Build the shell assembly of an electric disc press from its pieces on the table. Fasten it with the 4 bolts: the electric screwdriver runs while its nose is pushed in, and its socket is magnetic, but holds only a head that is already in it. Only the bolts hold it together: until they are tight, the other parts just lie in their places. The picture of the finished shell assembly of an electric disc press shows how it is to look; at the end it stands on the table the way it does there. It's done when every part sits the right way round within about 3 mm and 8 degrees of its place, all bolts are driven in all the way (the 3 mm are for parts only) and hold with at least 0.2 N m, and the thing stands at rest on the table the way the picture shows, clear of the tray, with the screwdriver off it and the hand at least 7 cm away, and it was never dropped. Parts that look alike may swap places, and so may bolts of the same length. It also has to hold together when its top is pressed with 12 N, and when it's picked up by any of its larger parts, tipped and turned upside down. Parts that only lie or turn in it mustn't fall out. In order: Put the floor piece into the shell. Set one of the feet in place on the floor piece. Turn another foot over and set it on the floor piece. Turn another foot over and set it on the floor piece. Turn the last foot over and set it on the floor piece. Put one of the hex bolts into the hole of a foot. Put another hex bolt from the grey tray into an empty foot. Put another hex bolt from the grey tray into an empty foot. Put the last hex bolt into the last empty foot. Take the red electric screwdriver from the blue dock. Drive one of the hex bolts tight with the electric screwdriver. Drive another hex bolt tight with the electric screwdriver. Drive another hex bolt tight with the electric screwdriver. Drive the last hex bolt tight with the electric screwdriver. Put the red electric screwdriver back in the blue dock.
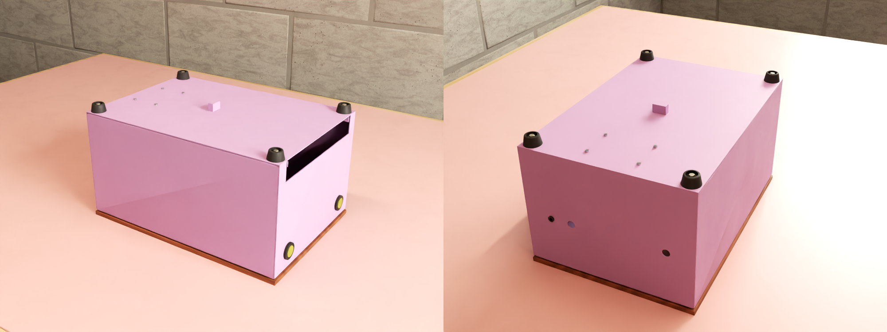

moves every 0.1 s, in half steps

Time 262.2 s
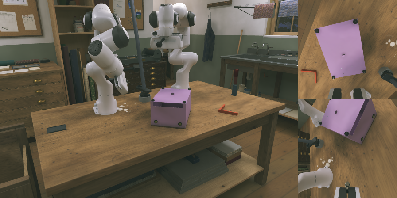C518 R472568523536569564525559423002e430489597 L526542582501600500413501549017e566486695

R602476539508476459500
R599482548507478456500
R597484556507480456500
R589488565507482454500
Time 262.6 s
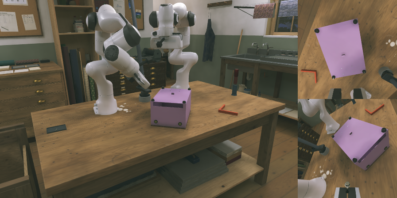C518 R492563533542554573554550433002e434490597 L526542582501600500413501549017e566486695

R584492572507482454500
R575496576507484453500
R572500581506486450500
R567504585506488450500
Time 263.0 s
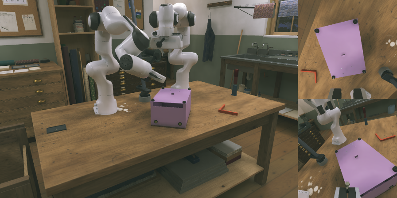C518 R506562547546537581574534442002e435489599 L526542582501600500413501549017e566486695

R562506590505490452500
R555512592505492456500
R551516594503494464500
R544520586503496474500
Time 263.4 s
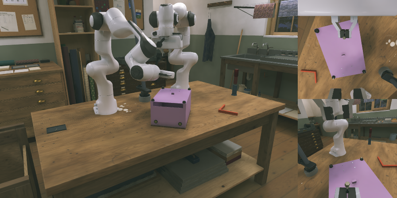C518 R519564567548519585586509450002e437489602 L526542582500600500413501549017e566486695

R535518570501500484500
R523514549
R514510531
R507506516
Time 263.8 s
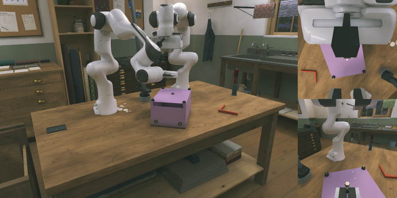C518 R525568581549514586587501450002e437488605 L526542582501600500413501549017e566486695

R505502507500500498500
hold
hold
hold
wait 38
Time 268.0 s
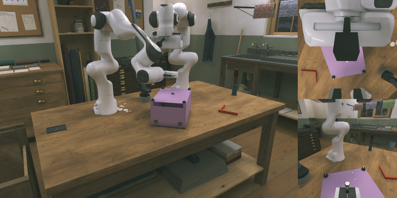C518 R526568582549513586587500450002e437488605 L526542582501600500413501549017e566486695

L500508500
L500516500
L500526500
L500532498
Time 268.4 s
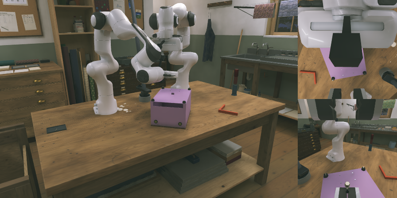C518 R526568582549513586587500450002e437488605 L526546582501600500413501549017e566486694

L500536498
L502536500
L500536500
L500536500
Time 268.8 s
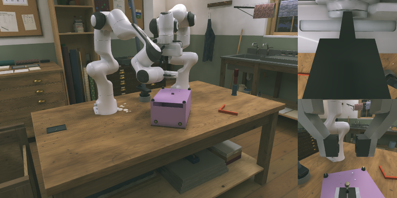C518 R526568582549513586587500450002e437488605 L526553581501600500413501549017e566487694

L500536500
L500534500
L500534500
L500530500
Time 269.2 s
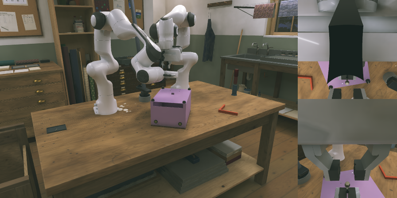C518 R526568582549513586587500450002e437488605 L526561581501600500413500549017e566487693

L500522498
L500514500
L500510500
L498506500
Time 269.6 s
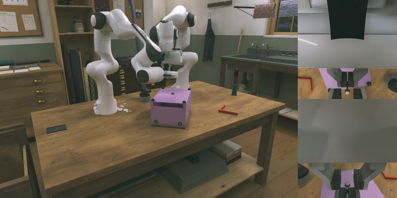C518 R526568582549513586587500450002e437488605 L526564581501600500413501549017e565487692

L498504500
L500504502
L500502502500500500483
L500500500
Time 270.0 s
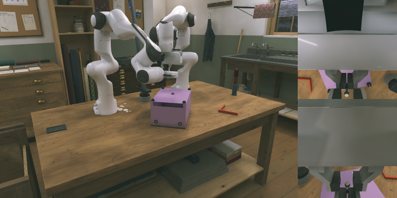C518 R526568582549513586587500450002e437488605 L526565581501600500413501549016e565487692

hold
hold
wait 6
R500500500500500500514
R500500500500500500511
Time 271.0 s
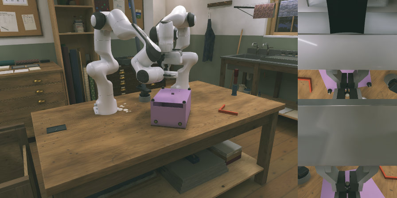C518 R526568582549513586587500451002e437488605 L526565581501600500413501549006e565487692

hold
hold
hold
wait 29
R497500495
